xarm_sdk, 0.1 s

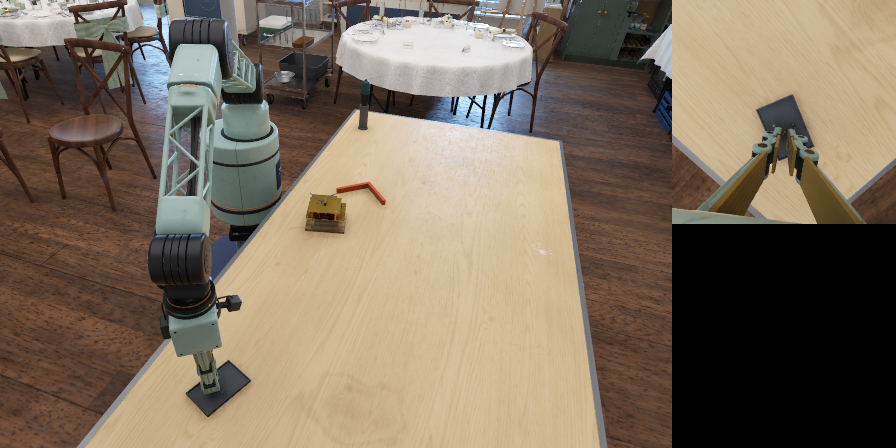R 17 -1003 35, 0 1 -100, 23 -97 -1, 12. Base. Camera 215 -1587 867, 8 80 -59, 100 -8 2
arm.set_servo_cartesian([17.2, -1003.3, 34.6, -179.6, 0.1, 13.1])
arm.set_gripper_position(58)
base.move(0.0, 0.0, 0.0)

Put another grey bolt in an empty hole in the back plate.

arm.set_servo_cartesian([14.5, -1004.2, 34.2, -179.8, 0.2, 12.5])
